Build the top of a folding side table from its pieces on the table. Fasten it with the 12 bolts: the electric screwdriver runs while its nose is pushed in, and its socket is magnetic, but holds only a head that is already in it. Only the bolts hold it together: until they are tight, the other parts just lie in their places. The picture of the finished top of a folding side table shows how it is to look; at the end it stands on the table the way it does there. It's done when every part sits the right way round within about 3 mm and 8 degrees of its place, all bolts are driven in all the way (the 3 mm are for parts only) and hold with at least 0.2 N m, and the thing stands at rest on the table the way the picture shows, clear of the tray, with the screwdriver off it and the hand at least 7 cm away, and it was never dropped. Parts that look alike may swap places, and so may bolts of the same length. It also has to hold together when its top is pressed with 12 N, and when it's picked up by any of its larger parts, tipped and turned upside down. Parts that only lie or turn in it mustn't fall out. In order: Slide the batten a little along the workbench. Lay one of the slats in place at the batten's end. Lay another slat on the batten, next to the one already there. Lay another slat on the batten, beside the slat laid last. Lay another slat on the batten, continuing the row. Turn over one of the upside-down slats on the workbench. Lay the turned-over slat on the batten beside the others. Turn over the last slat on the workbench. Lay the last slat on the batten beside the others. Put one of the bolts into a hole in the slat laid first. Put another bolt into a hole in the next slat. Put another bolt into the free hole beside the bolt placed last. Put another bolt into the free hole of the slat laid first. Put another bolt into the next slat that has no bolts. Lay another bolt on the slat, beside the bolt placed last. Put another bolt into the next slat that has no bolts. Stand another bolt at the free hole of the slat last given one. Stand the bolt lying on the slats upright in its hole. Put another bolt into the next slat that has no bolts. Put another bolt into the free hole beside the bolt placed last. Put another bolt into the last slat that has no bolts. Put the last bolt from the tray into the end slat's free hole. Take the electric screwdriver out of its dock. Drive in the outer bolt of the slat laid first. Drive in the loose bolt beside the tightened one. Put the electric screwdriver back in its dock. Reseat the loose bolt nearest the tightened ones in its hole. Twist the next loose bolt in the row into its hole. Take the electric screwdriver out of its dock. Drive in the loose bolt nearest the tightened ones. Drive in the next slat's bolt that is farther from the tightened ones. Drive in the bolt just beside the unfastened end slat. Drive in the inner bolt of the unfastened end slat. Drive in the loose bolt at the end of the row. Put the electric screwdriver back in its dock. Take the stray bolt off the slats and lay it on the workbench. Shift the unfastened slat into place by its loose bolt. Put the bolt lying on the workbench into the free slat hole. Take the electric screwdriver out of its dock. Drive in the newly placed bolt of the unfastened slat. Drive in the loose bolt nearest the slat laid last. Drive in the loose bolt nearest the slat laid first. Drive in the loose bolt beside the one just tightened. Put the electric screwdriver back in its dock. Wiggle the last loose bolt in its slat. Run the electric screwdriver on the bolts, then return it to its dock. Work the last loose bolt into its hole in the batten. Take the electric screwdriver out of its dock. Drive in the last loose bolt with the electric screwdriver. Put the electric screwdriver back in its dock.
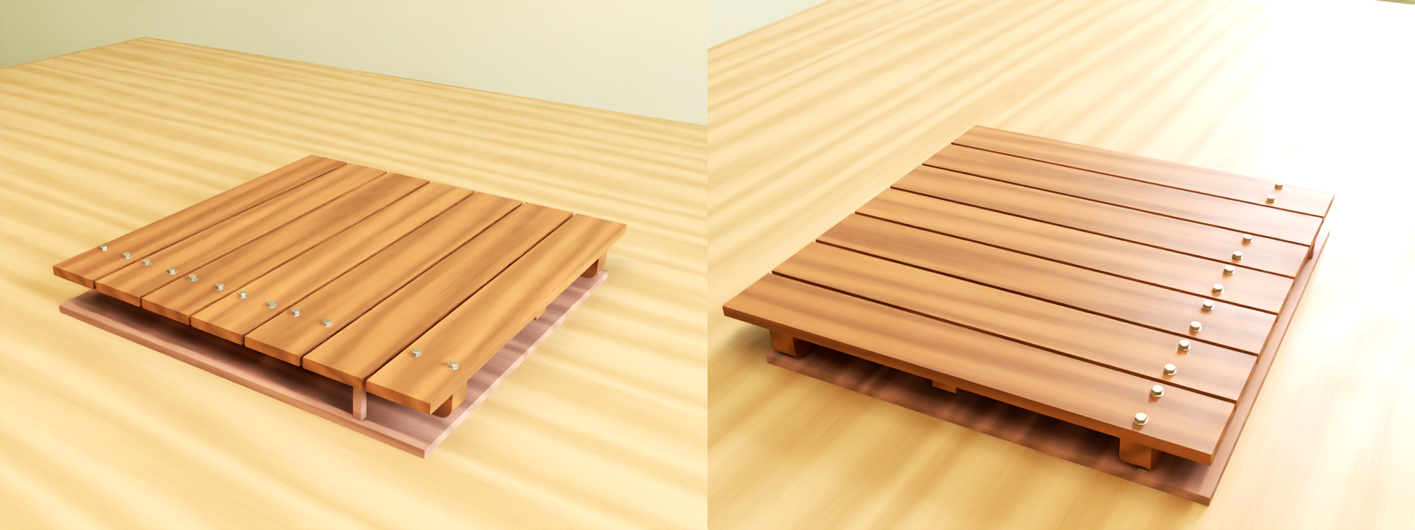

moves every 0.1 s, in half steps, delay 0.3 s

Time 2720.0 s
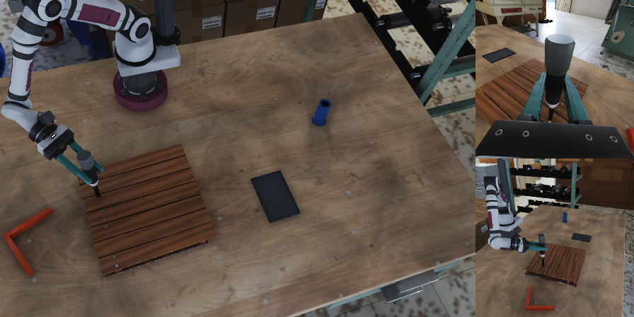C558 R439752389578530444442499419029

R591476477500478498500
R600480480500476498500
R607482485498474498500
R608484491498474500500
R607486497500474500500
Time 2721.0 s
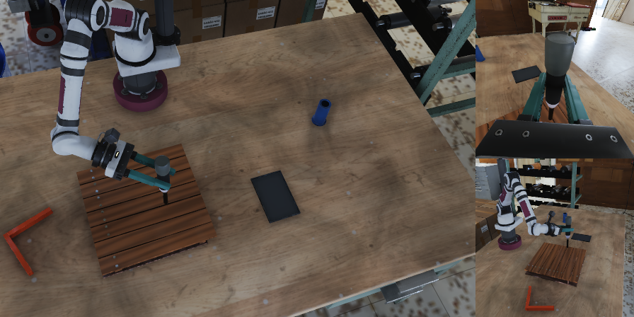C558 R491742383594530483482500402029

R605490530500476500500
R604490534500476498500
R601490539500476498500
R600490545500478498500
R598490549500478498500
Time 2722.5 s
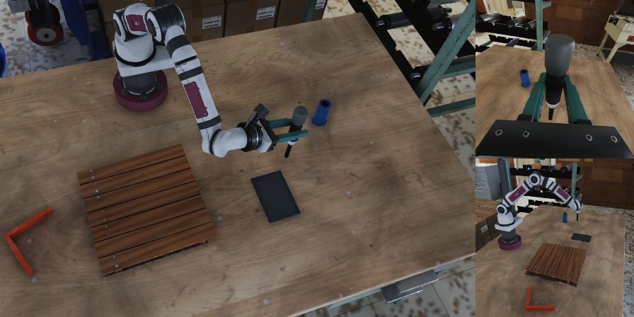C558 R568736425585530544546500411029

R565496588502478500500
R559496593500480498500
R554498596500480498500
R546498597500480500500
R542500596500480500500
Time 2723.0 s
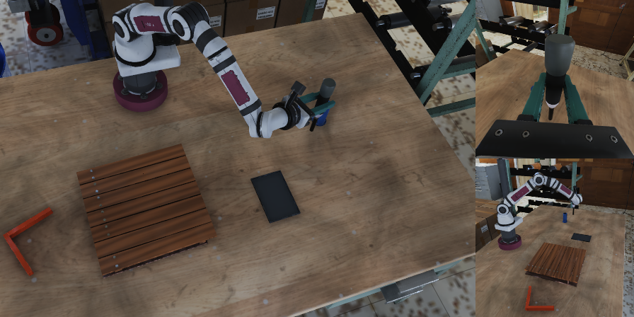C558 R586735449574530560563499422029

R534508587502484500500
R527516572502486500500
R519526551500490498500
R512538532500494498500
R505548517500496500500
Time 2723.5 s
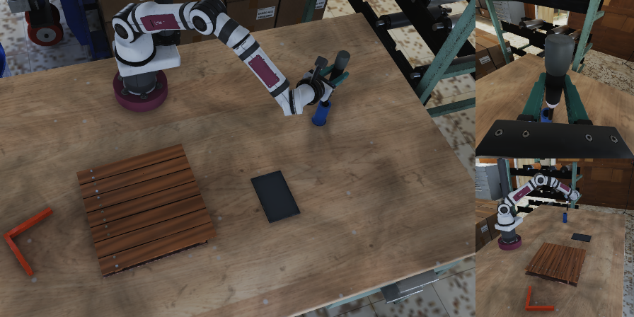C558 R596737474563529572575500434029

R503556508
R502558502
R500558500
R500554498
R500550498
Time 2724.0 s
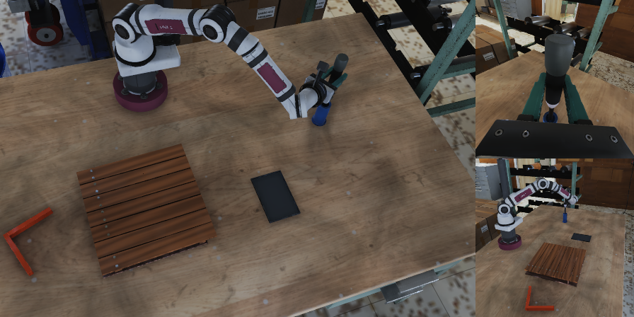C558 R598750479561529574577499437029

R500542500
R498534500
R498526500
R500516500
R502510500
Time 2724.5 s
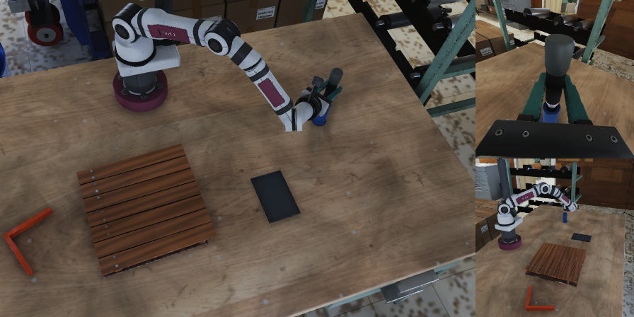C558 R598763478561529574577499436029

hold
R500502500
hold
hold
hold
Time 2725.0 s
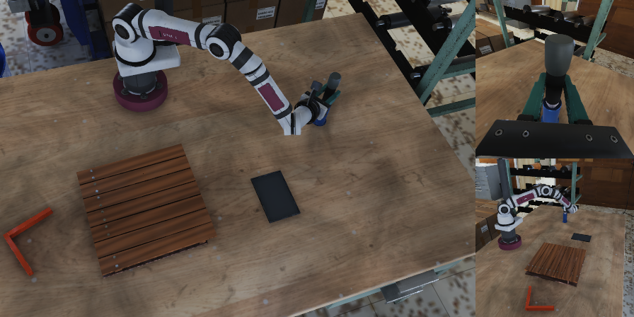C558 R598766478561530574577499436029

hold
R500500500502500500523
hold
hold
hold
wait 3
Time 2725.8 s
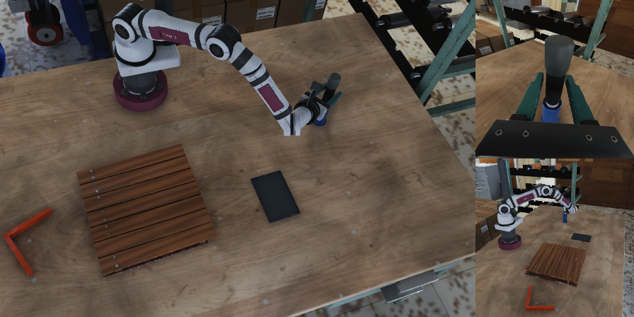C558 R598766478561529574577499436052

R497498496
R495496493
R489494486
R484492480500500500504
R479488471
R472484467500500500509
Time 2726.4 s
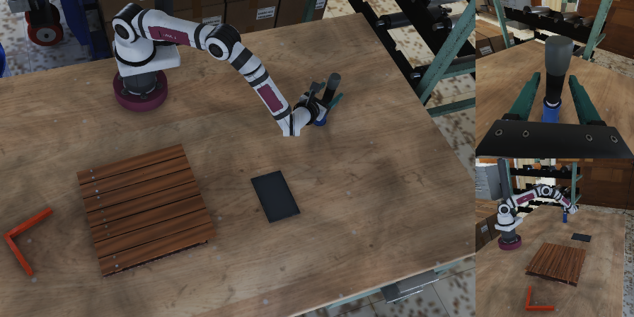C558 R597765477561529574577500436052

R469478463
R469472461500498500510
R466468459
R467464461500500502507
R472464467
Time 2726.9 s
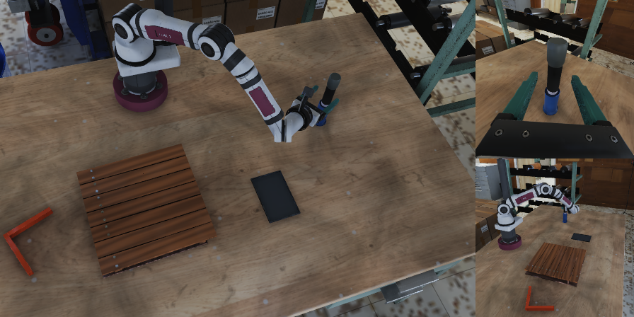C558 R590760467561529574577499436072

R479468471
R484476479
R490484488
R495490493
hold
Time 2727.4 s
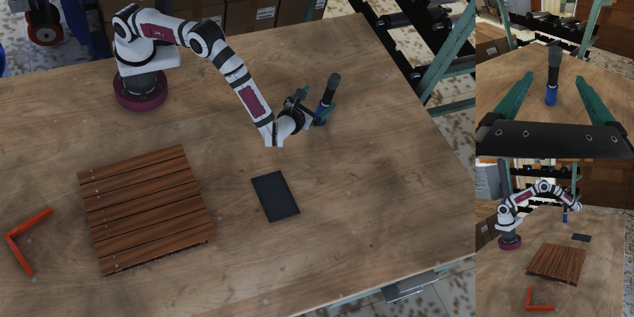C558 R583751459561529573577500436079

hold
hold
hold
hold
hold
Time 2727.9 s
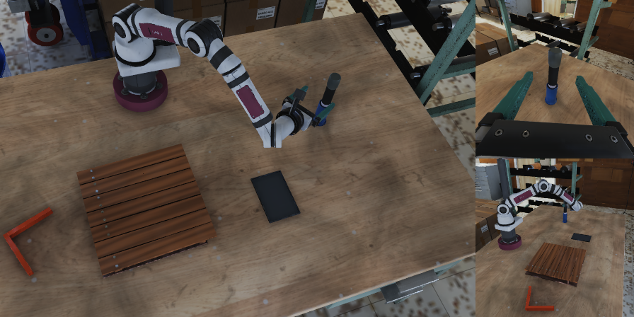C558 R582750458561529574577500436079

hold
hold
hold
hold
hold
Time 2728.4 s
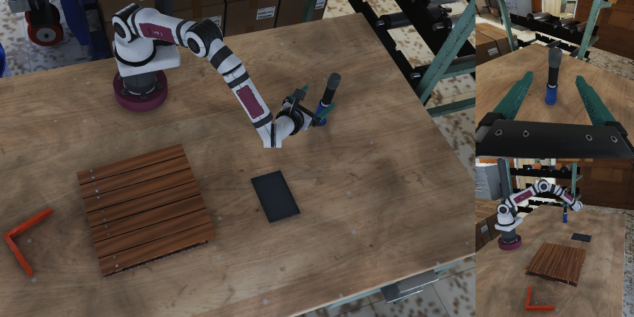C558 R582750458561529574577500436079

done
